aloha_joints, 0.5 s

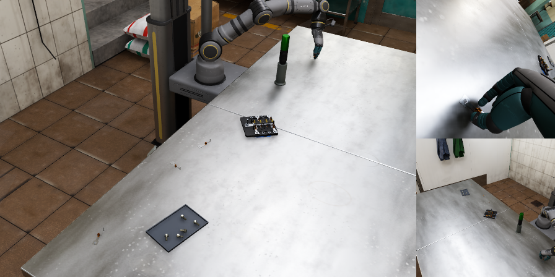R joints -31 47 31 58 -51 102 117, 452 288 13, -10 -3 -99, 48 -88 -2, 6, tips 13 26 104, 13 52 106, 5 37 62. Torso joints 310. Base. Camera 998 -1553 949, -41 68 -61, 85 53 1
[-0.542, 0.822, 0.542, 1.017, -0.897, 1.780, 2.035, 0.07, 0.013, 0.026, 0.104, 0.013, 0.052, 0.106, 0.005, 0.037, 0.062, 0.310, 0.000, 0.000, 0.000]

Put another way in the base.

[-0.542, 0.823, 0.543, 1.018, -0.896, 1.779, 2.036, 0.00, 0.013, 0.034, 0.105, 0.014, 0.042, 0.105, 0.005, 0.037, 0.062, 0.310, 0.000, 0.000, 0.000]
